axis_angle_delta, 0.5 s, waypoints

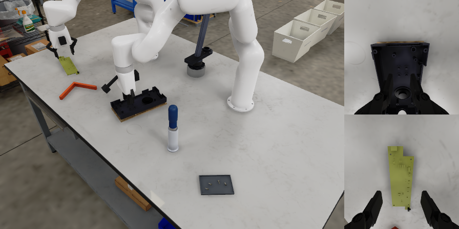R 458 -566 85, -2 -7 -100, -97 24 1, 76. L 457 -12 77, -1 -2 -100, -25 -97 2, 36. Camera 1011 800 818, -54 -52 -66, -70 72 0

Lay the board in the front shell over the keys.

right position: 0.0 0.0 0.0
left position: 10.3 17.0 2.3; rotation: 0.01 -0.02 -1.00 9.9; gripper: 8.9
